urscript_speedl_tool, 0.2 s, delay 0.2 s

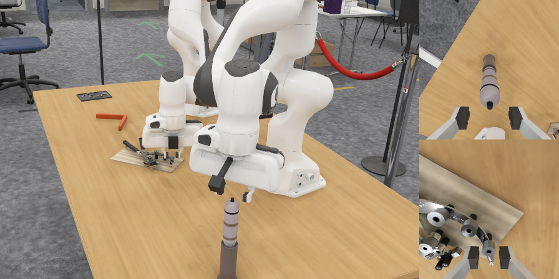R -102 718 1479, 0 100 0, 99 0 15, 25. L 71 524 900, 0 100 0, -90 0 43, 50. Camera 1522, 1 41 91, 100 -4 0

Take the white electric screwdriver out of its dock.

speedl(in_tool([0.000, 0.000, 0.000, 0.00, 0.00, 0.00]), a=5) # right
rq_move(174) # right
speedl(in_tool([0.003, 0.002, 0.057, 0.00, 0.00, 0.00]), a=5) # left
rq_move(96) # left
